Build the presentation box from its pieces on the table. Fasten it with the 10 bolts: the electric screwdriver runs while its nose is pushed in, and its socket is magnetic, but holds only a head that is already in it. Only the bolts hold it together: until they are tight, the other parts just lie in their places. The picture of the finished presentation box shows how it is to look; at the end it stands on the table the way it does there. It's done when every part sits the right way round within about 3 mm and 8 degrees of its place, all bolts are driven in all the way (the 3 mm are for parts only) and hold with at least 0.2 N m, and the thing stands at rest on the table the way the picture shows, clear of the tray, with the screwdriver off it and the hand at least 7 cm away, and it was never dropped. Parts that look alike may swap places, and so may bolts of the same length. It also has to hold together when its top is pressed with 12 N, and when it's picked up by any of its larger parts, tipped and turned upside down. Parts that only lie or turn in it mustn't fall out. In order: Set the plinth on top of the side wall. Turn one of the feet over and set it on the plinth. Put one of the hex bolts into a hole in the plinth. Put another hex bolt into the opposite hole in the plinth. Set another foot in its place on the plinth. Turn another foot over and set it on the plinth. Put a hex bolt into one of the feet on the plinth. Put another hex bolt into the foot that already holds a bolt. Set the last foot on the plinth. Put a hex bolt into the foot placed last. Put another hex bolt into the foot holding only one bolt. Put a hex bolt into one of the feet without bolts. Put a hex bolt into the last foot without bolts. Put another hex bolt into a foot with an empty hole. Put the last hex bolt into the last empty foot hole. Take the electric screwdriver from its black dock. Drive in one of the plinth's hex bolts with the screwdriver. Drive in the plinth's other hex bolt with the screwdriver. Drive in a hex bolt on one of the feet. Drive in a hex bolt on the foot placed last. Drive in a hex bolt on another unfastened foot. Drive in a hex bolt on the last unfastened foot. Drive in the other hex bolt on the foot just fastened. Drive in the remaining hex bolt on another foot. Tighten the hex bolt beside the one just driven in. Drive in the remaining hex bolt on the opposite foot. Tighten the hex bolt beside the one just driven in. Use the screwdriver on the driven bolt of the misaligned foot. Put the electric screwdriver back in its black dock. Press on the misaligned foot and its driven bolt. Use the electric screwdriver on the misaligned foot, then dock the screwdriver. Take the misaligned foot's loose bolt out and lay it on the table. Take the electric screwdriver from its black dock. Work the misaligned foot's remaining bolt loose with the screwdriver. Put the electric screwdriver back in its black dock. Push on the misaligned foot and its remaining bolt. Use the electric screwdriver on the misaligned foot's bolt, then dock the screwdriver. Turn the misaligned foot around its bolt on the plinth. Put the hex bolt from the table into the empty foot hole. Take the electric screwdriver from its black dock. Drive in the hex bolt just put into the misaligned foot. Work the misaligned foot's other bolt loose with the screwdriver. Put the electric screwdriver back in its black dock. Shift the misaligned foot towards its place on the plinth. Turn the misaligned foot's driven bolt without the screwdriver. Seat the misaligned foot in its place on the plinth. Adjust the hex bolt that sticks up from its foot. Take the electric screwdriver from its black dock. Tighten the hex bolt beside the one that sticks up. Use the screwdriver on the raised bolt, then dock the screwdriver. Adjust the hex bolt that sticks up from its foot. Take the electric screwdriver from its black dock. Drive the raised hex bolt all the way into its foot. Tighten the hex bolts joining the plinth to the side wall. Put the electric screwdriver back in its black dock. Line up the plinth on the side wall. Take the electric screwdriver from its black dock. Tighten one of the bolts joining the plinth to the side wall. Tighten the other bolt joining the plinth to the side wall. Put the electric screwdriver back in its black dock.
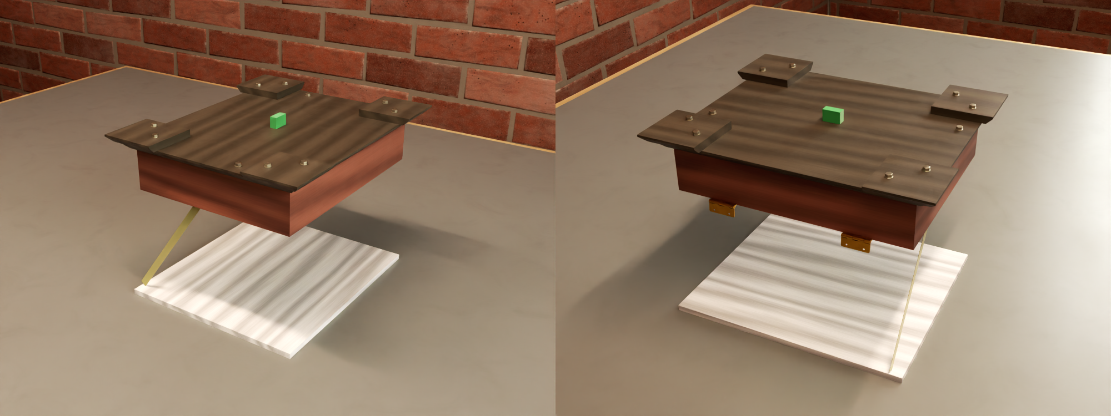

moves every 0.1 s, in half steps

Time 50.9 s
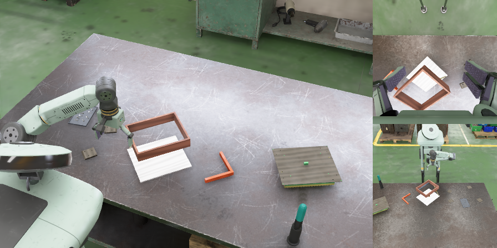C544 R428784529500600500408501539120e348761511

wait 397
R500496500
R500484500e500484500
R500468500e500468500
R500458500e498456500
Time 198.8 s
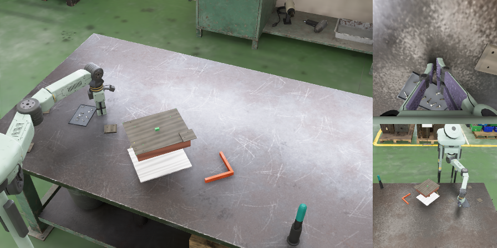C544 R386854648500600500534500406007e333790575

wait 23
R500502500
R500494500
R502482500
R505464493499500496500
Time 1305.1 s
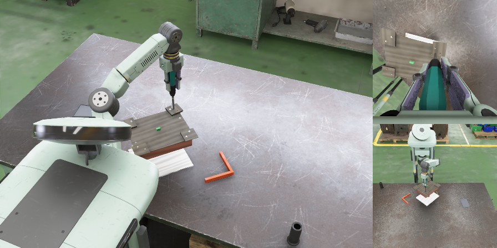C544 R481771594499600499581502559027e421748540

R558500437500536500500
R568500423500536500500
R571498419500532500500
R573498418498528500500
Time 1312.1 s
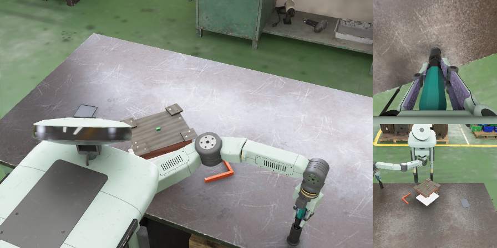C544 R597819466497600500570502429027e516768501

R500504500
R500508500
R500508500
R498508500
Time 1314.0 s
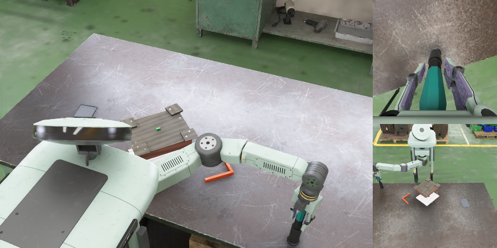C544 R597823466497600499570502429044e516769502

R498488500
R500474500
R500460500
R500448500
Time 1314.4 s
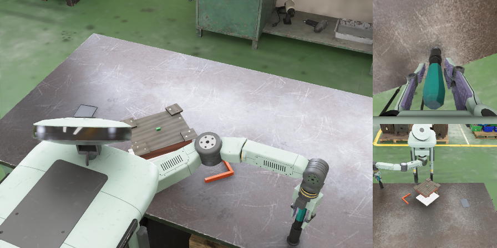C544 R597818466497600499570502429044e516767501

R500436500
R502428498
R500428498
R500434500
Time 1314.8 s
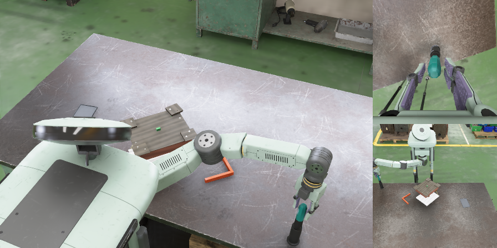C544 R597806466497600499570502428044e516761497

R500442502
R500452500
R500466500
R500480500
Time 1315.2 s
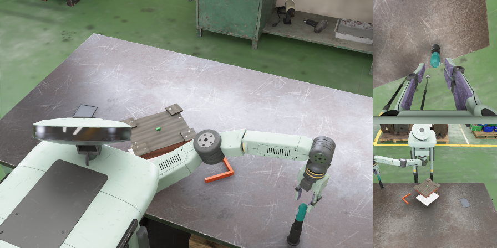C544 R597794466497600499570502428044e516757493

hold
hold
hold
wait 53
R500500500500500500494
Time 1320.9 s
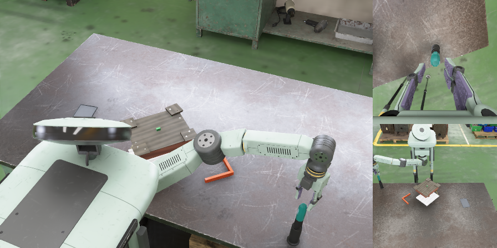C544 R597793466497600499570502428044e516756493

R495500505
R486500515
R473500529
R459502544500502498500e463502569
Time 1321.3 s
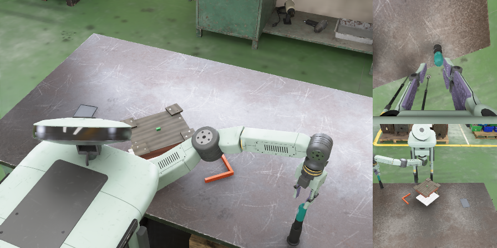C544 R594793469497600500570502428038e513756497

R445502560498504498500
R435500572498504498500
R428500579498504498500
R424502578
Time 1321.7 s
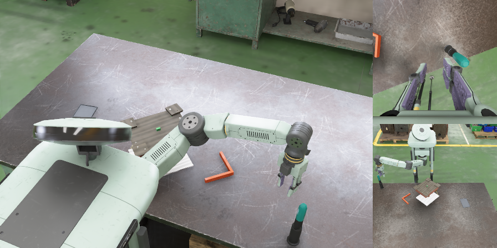C544 R582793483499600499568500427038e501755516

R426504578496504501500
R426504580496504501500
R427504582496504501500
R428504579498504500500
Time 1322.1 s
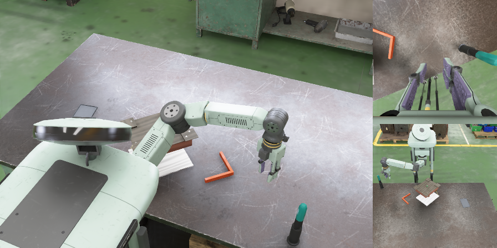C544 R566794499500600497566498425038e484756531

R428502579498504500500
R426502580498504498500
R426502580498504498500e418518542
R424502580498504500500
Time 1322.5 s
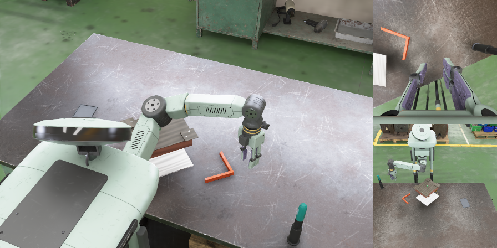C544 R554795513501600495564495423038e467759541

R425504582498504500500
R426504580498504500500
R428504577498504500500e415492511
R428504577498504498500
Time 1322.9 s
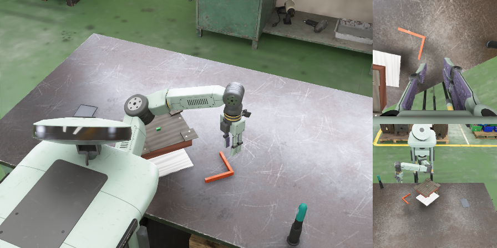C544 R537795532502600493561494421038e449761546

R426502580
R428502579498504498500
R428504579e431508500
R428502577498504500500e432488491
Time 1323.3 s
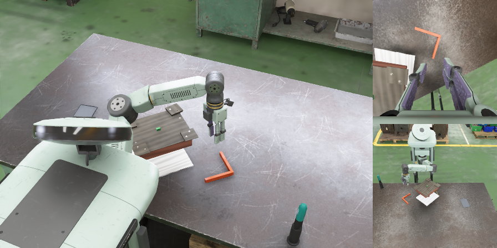C544 R522796549504600492559491420038e434762547

R424502580500504500500
R428502577500504498500
R426504580498504498500
R426504578498504498500e454506492
